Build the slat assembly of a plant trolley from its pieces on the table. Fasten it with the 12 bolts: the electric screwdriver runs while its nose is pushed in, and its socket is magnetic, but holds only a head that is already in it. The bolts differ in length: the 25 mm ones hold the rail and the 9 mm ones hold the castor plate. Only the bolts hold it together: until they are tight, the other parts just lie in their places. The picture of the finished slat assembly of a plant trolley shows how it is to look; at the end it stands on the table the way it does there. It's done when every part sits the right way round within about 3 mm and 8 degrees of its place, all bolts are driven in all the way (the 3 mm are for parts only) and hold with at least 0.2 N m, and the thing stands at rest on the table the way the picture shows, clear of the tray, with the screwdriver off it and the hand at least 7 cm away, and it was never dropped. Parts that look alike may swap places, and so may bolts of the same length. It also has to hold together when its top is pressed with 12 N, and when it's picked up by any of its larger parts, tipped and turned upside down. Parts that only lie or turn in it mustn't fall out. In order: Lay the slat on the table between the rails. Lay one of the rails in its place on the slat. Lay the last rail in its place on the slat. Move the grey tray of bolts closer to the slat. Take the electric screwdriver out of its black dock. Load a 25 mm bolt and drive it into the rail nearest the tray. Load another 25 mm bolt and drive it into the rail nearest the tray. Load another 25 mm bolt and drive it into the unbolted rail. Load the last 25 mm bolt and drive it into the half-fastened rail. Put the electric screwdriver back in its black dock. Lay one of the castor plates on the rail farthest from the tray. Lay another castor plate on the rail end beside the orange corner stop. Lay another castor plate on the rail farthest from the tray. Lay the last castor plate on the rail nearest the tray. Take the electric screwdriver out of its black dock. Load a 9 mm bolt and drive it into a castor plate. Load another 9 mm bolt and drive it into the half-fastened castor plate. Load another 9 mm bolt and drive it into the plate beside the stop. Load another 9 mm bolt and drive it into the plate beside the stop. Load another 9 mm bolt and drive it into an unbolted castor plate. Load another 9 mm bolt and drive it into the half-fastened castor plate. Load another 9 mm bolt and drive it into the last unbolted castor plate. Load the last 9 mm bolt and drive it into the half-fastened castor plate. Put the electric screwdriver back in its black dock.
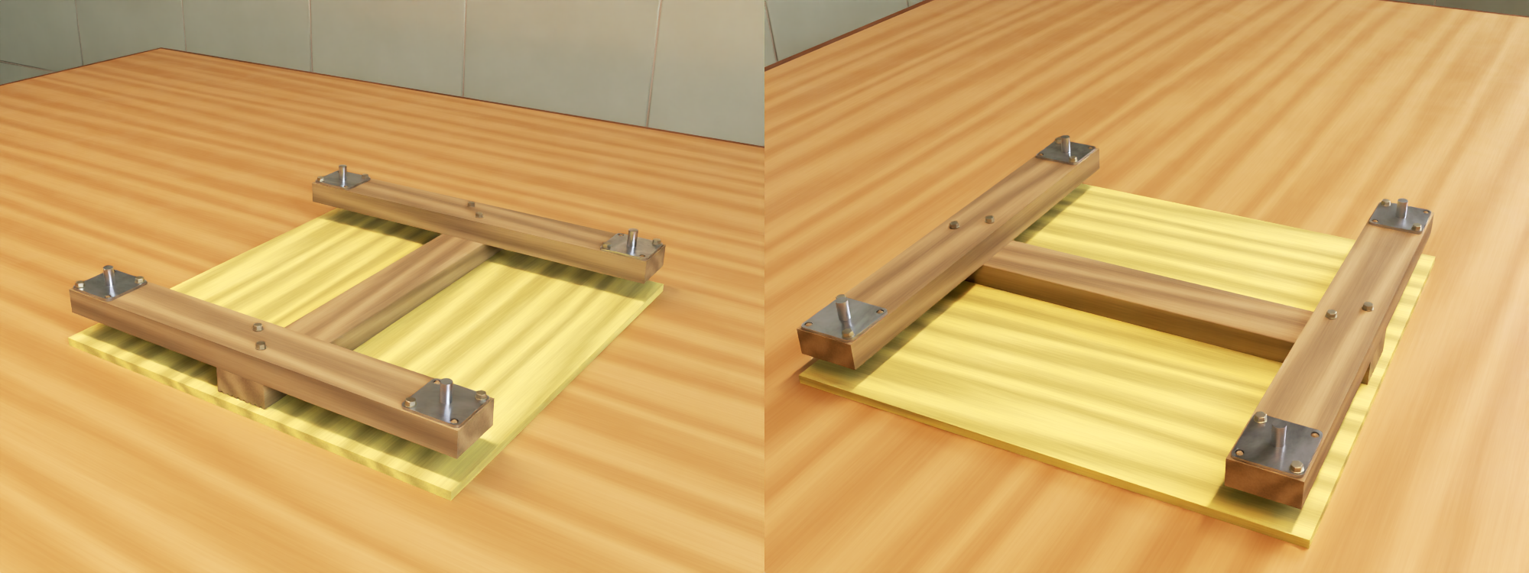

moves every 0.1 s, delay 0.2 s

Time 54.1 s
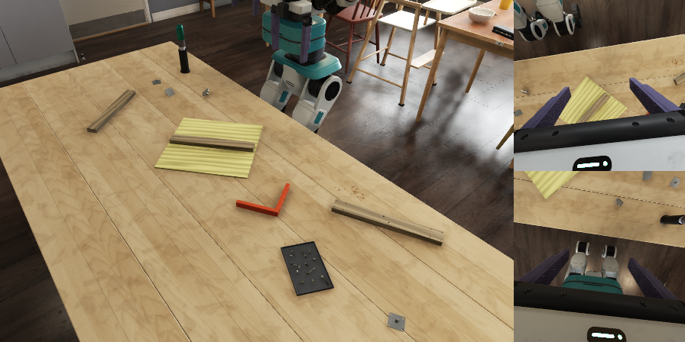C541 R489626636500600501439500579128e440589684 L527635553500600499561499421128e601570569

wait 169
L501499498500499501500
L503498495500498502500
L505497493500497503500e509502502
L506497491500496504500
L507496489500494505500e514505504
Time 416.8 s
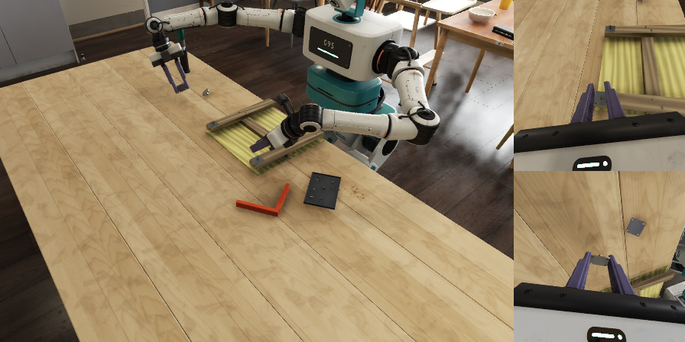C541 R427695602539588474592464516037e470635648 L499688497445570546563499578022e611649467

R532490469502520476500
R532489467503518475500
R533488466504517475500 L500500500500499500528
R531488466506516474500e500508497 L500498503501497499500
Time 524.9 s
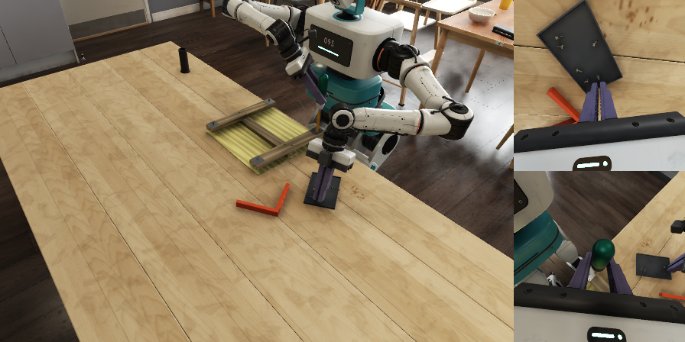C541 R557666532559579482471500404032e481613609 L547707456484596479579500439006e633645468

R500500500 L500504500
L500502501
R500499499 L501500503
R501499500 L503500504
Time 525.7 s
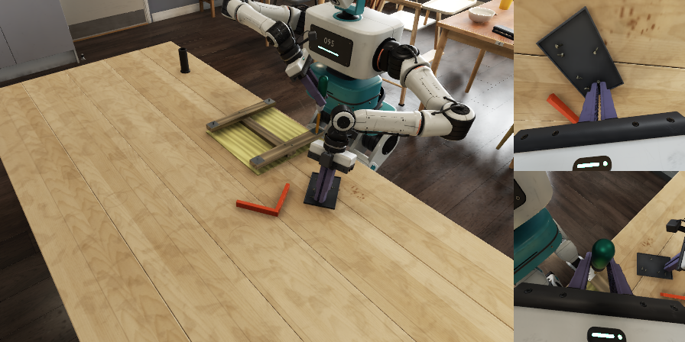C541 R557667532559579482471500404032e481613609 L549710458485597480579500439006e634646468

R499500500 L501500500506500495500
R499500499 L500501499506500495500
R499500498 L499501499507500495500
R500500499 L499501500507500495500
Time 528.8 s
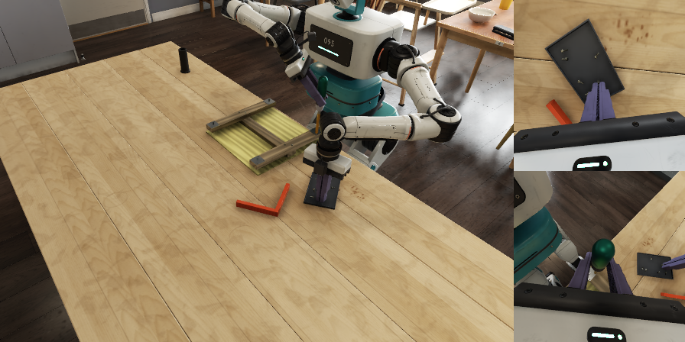C541 R557667532559579482471500404032e480614609 L550711460500600500579500439002e625646467

R500503501 L496490506505495503500
R500504501 L492486512509490506500
R499506500 L490485519514484509500
R499506501500500500500 L488486525519480511500
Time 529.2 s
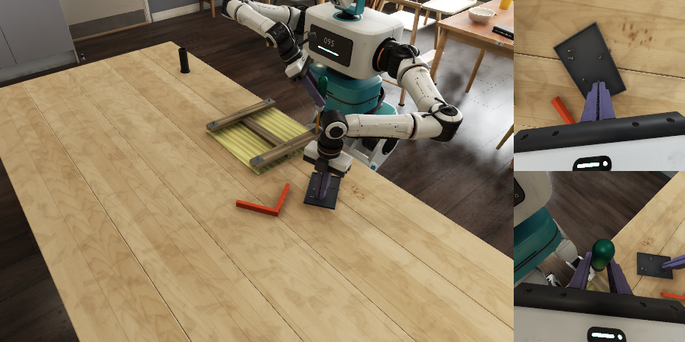C541 R557668532559579482471500404032e480614609 L549708462496600505582506444002e625646467

R499506501 L485487529522478511500
L484487532524477510500
R499505500 L483487532525478508500
R500505499 L483488532527479507500
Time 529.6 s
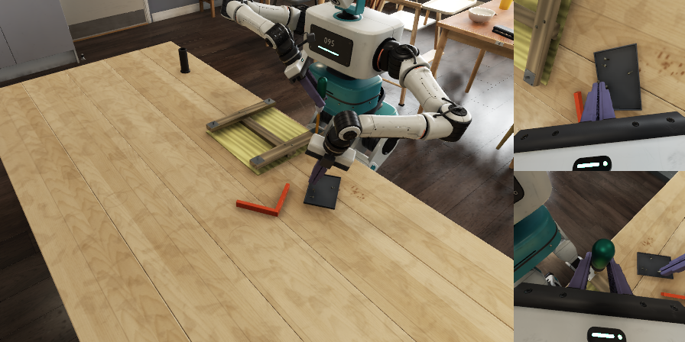C541 R557668532560578481471500404032e480614610 L543701473476593529592531477002e632646468

R501505500 L483488532528481506500
R502504500 L484487531529482504500
R502504501 L485488532531484503500e510505503
R501505502 L485490532532485502500
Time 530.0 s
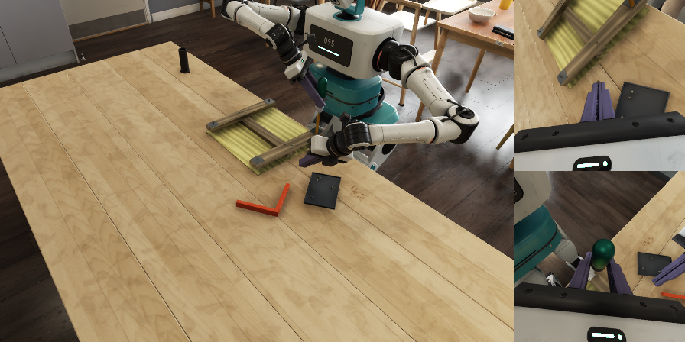C541 R557669532559579482471500404032e480614609 L535695489453569555588538527002e639650470

L484490530532487501500
R500505502 L484490529531490500500
R499505502 L485493525528492500500
R499506502 L487497521523494500500
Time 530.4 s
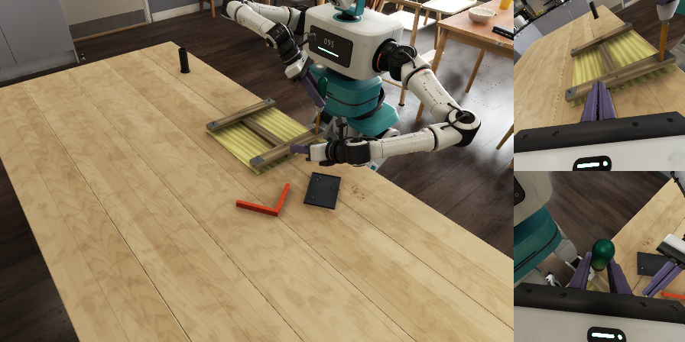C541 R557669532559578481470499404032e480614610 L529691501441541570580521556002e642653471

R499506501 L490499515516497500500
R499506500 L493501510509498500500
L496501505
R500505500
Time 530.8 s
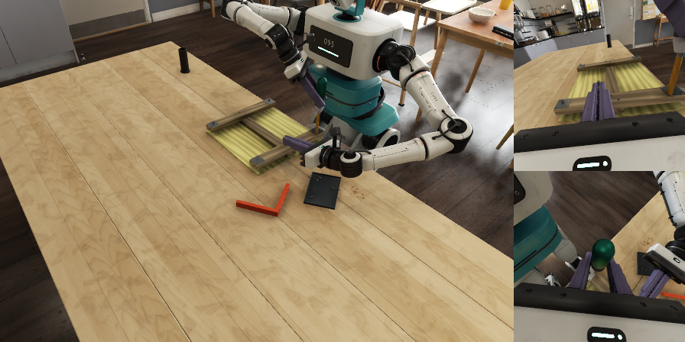C541 R557669532560578481471500404032e480615610 L523690510436518574576501565002e639661472

R501505500
R501506501
hold
hold
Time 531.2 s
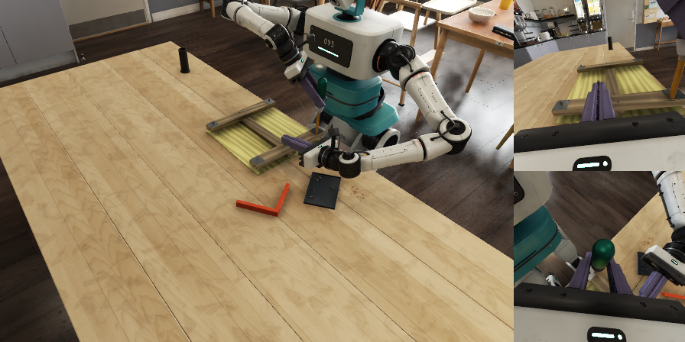C541 R557669532559578481471500404032e480615610 L523690511435518574575501566002e639661472

hold
hold
hold
hold
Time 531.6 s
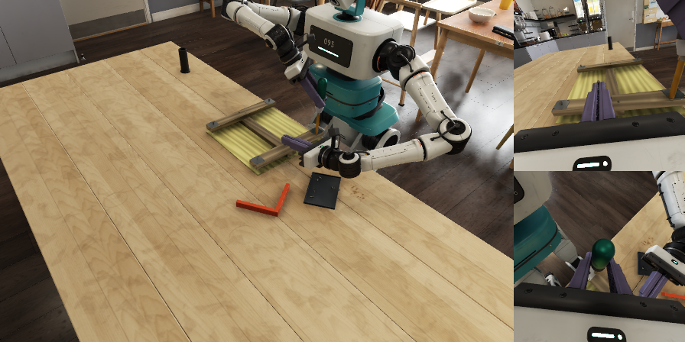C541 R557669532559578481471500404032e480615610 L523690511435518574575501566002e639661472

hold
R500506501
hold
R499506501
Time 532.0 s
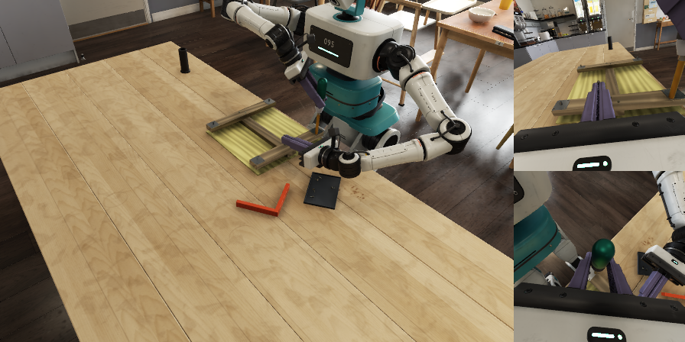C541 R557669532559578481471500404032e480615610 L523690511435518574575501566002e639661472

hold
R500506501
hold
R500507501
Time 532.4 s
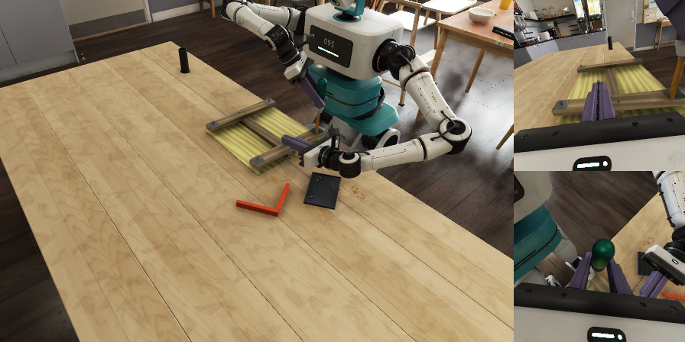C541 R557669532560578481471500404032e480615610 L523690511435518574575501566002e639661472

hold
hold
R500507502
hold
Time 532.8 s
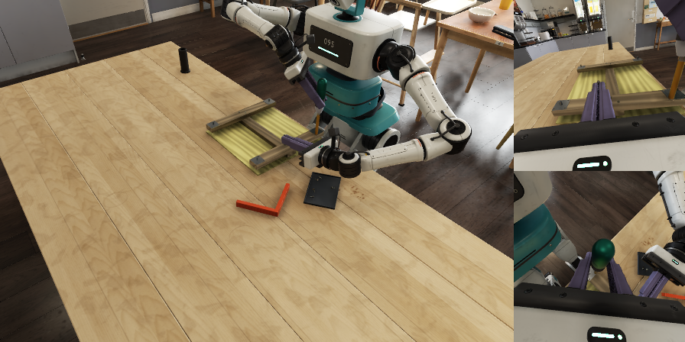C541 R557670532560578481471499404032e480615610 L523690511435518574575501566002e639661472

hold
hold
hold
hold
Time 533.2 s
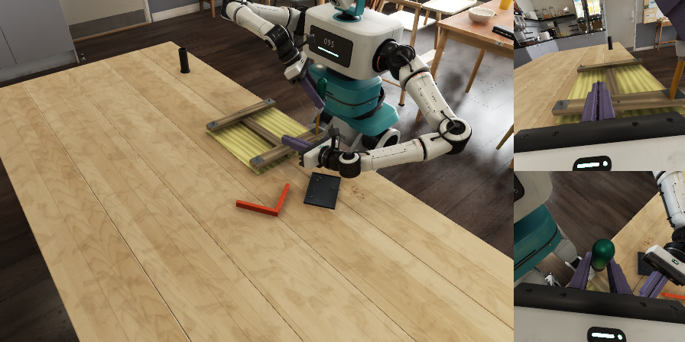C541 R557670532560578481471499404032e480615610 L523690511435518574575501566002e639661472

hold
hold
hold
hold
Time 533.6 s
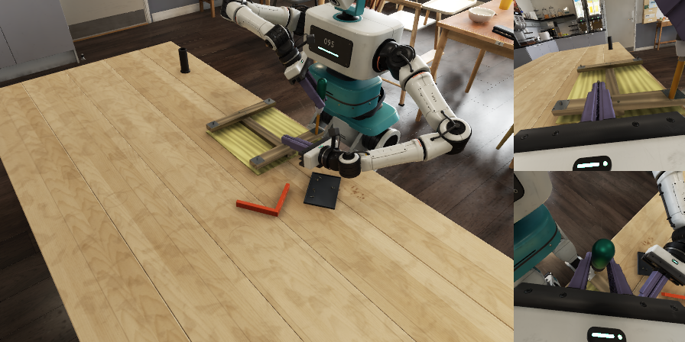C541 R557670532560578481471499404032e480615610 L523690511435518574575501566002e639661472

hold
hold
hold
hold
